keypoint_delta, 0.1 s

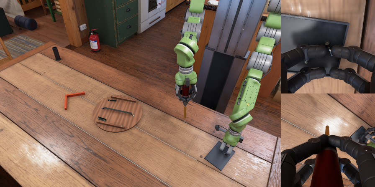R 213 663 698, 13 99 -6, 99 -13 1, 0, tips 20 -5 145, 18 6 145, -18 8 145, -18 -11 146. L 454 942 587, 3 100 -2, 63 0 78, 5, tips 19 11 130, 18 -10 131, -18 -10 130, -18 10 131. Base. Camera 1710, 0 68 74, 100 0 0

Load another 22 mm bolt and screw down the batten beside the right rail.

R500499500t499508496i500487494m500487493r500514493 L500504501502500504497500496t500499500i500500499m500501500r500499500 B500500500
